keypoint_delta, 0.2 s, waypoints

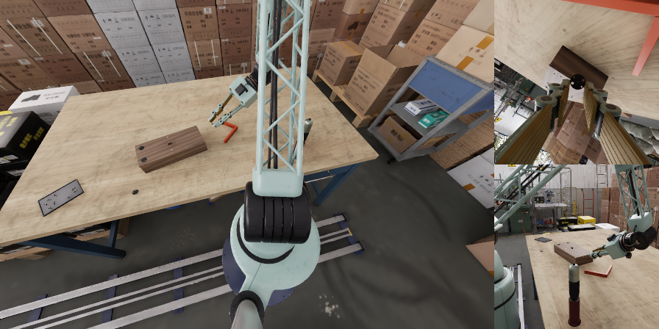R -164 565 664, -74 49 -46, 65 36 -66, 25. Base. Camera 668, 0 82 57, 100 0 0

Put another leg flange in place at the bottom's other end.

R457519481497471484482461492 B500500500
